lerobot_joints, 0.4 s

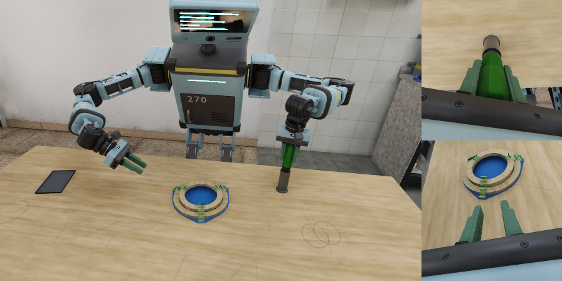R joints 95 56 -81 90 -46 56 -78, 531 -189 120, 0 84 -55, 100 0 0, 30. L joints 112 72 -83 119 89 -92 32, 429 353 153, -1 -1 -100, -26 -97 1, 33. Torso joints 394. Base. Camera 1271 146 656, -88 -9 -47, -12 99 2
{"right_j1.pos": 95.5, "right_j2.pos": 55.9, "right_j3.pos": -80.6, "right_j4.pos": 90.2, "right_j5.pos": -46.4, "right_j6.pos": 56.2, "right_j7.pos": -77.9, "right_grip.pos": 27, "left_j1.pos": 111.5, "left_j2.pos": 71.6, "left_j3.pos": -83.2, "left_j4.pos": 118.8, "left_j5.pos": 89.2, "left_j6.pos": -91.6, "left_j7.pos": 32.0, "left_grip.pos": 30, "t1.pos": 393.7, "forward.pos": 0.0, "left.pos": 0.0, "turn_left.pos": 0.0}

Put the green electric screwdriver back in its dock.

{"right_j1.pos": 95.5, "right_j2.pos": 55.9, "right_j3.pos": -80.6, "right_j4.pos": 90.2, "right_j5.pos": -46.5, "right_j6.pos": 56.2, "right_j7.pos": -77.9, "right_grip.pos": 27, "left_j1.pos": 111.5, "left_j2.pos": 71.5, "left_j3.pos": -83.3, "left_j4.pos": 119.1, "left_j5.pos": 88.8, "left_j6.pos": -91.8, "left_j7.pos": 32.4, "left_grip.pos": 60, "t1.pos": 393.8, "forward.pos": -0.1, "left.pos": -0.1, "turn_left.pos": 0.0}
